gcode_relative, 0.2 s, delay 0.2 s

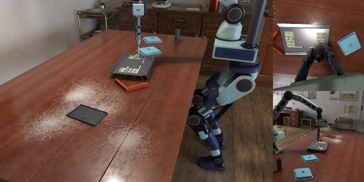R 544 156 185, 0 0 -100, 39 -92 0, 36. Base. Camera 100 1425 554, 29 -82 -49, -94 -34 0

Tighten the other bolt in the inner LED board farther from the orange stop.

G91 G1 X-8.0 Y0.7 Z2.2 A0.0 B0.0 C0.0 S0.2
